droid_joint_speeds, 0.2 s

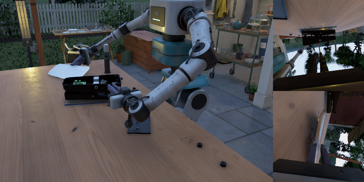R joints 48 56 -79 37 5 62 -29, 597 -432 822, 69 67 -28, 20 19 96, 18. L joints 52 63 -87 65 5 80 -126, 462 266 906, 17 -98 0, 98 17 0, 10. Torso joints 355. Base. Camera 646 1205 1282, -28 -88 -38, -95 30 0

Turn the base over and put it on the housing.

[0.00, 0.01, 0.00, 0.02, 0.00, -0.01, 0.00, 1.00, 0.00, 0.00, 0.00, 0.00, 0.00, 0.00, 0.00, 0.92, 0.000, 0.000, 0.000, 0.00]
